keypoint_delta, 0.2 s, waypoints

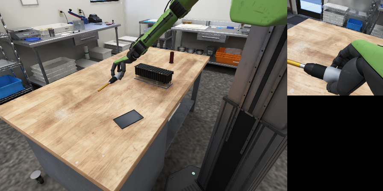R -160 422 869, -22 91 -35, -88 -3 48, 27, tips 15 26 124, 23 69 126, 7 67 125, -10 43 56. Base. Camera 606, 0 54 84, 100 0 0

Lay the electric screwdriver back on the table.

R500499501487500507513501492t503521493i499488497m500493497r500499501 B500500500
